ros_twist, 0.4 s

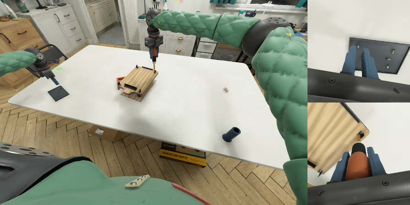R 852 200 220, -2 -2 -100, 75 -66 0, 34. L 596 893 54, -1 1 -100, -52 -85 0, 13. Camera 138 28 597, 63 15 -76, 24 -97 0

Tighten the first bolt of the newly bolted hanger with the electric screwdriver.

right_twist: {linear: {x: -0.001, y: -0.001, z: -0.026}, angular: {x: 0.01, y: 0.00, z: -0.02}}
right_gripper: {position: 0.000}
left_twist: {linear: {x: -0.001, y: 0.000, z: 0.001}, angular: {x: 0.00, y: 0.00, z: 0.00}}
left_gripper: {position: 0.013}
